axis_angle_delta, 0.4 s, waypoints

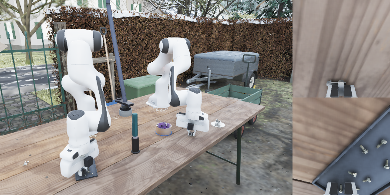R 446 -604 782, 0 0 -100, -32 95 0, 9. L 576 67 781, 0 0 -100, 95 33 -1, 7. Camera 1232 -954 1387, -69 66 -30, 69 72 0

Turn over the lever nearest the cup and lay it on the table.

right position: 0.0 0.0 -0.4; rotation: -0.26 0.57 -0.78 0.3; gripper: 1.0
left position: 0.0 0.0 0.0; rotation: -0.83 -0.47 -0.31 0.1; gripper: 2.2
